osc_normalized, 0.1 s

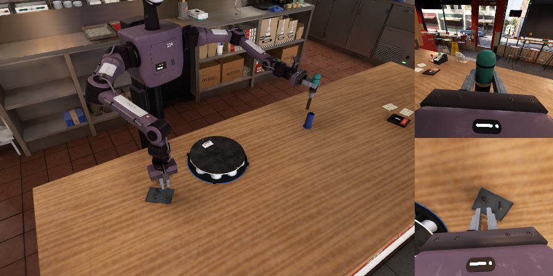R 565 -372 76, 0 0 -100, -34 -94 0, 12. L 743 486 296, 99 9 -9, 9 -100 0, 36. Base. Camera 1197 -748 928, -55 54 -64, 70 71 0

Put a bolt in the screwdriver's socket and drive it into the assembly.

[0.000, 0.000, 0.000, 0.000, 0.000, 0.000, 0.78, -0.028, -0.148, -0.004, -0.001, -0.008, -0.053, 0.98, 0.000, 0.000, 0.000]
